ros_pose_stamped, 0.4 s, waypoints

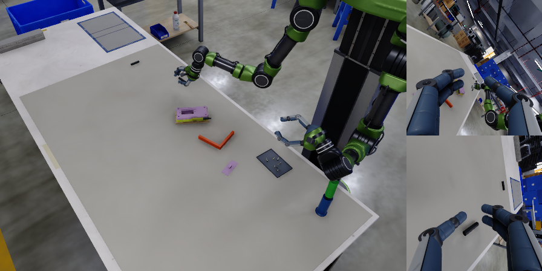R 393 -749 837, 28 -74 -61, -8 -65 76, 26, tips 0 -22 145, 12 21 146, -12 21 146. L 483 64 1139, 40 -92 -1, -59 -27 76, 36, tips 0 27 146, 12 -26 147, -12 -26 146. Base. Camera 1228 566 1995, -42 -55 -73, -79 61 0
right_pose: {position: {x: 0.3933, y: -0.7492, z: 0.8367}, orientation: {x: 0.896, y: 0.023, z: 0.145, w: 0.418}}
right_gripper: {position: 0.0260}
right_thumb: {thumb_x: 0.0000, thumb_y: -0.0221, thumb_z: 0.1454}
right_index: {index_x: 0.0115, index_y: 0.0211, index_z: 0.1463}
right_middle: {middle_x: -0.0115, middle_y: 0.0209, middle_z: 0.1464}
left_pose: {position: {x: 0.4829, y: 0.0640, z: 1.1388}, orientation: {x: 0.703, y: -0.102, z: 0.373, w: 0.597}}
left_gripper: {position: 0.0359}
left_thumb: {thumb_x: 0.0000, thumb_y: 0.0270, thumb_z: 0.1457}
left_index: {index_x: 0.0115, index_y: -0.0260, index_z: 0.1467}
left_middle: {middle_x: -0.0115, middle_y: -0.0260, middle_z: 0.1464}
base: {forward: 0.0000, left: 0.0000, turn_left: 0.000}

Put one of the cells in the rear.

right_pose: {position: {x: 0.3732, y: -0.7535, z: 0.8346}, orientation: {x: 0.904, y: -0.245, z: 0.139, w: 0.322}}
right_gripper: {position: 0.0264}
right_thumb: {thumb_x: 0.0000, thumb_y: -0.0223, thumb_z: 0.1451}
right_index: {index_x: 0.0115, index_y: 0.0214, index_z: 0.1464}
right_middle: {middle_x: -0.0115, middle_y: 0.0212, middle_z: 0.1465}
left_pose: {position: {x: 0.4829, y: 0.0637, z: 1.1388}, orientation: {x: 0.702, y: -0.103, z: 0.372, w: 0.598}}
left_gripper: {position: 0.0356}
left_thumb: {thumb_x: 0.0000, thumb_y: 0.0272, thumb_z: 0.1457}
left_index: {index_x: 0.0115, index_y: -0.0263, index_z: 0.1467}
left_middle: {middle_x: -0.0115, middle_y: -0.0255, middle_z: 0.1464}
base: {forward: 0.0000, left: -0.0002, turn_left: 0.000}
